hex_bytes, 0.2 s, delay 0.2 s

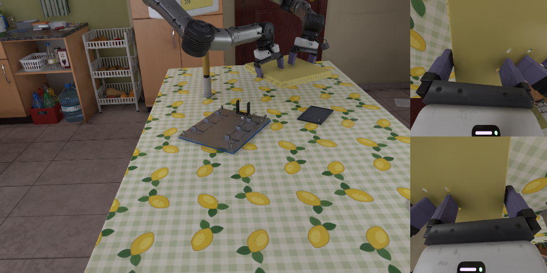R 259 431 1402, 23 97 8, -91 25 -35, 94. L 404 423 1459, -24 97 -8, -90 -25 -35, 94. Base. Camera 571, -3 47 88, 100 6 0

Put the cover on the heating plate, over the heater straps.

8C27CF78D8028448FD00094F80D77A7F77A68F3000800800800
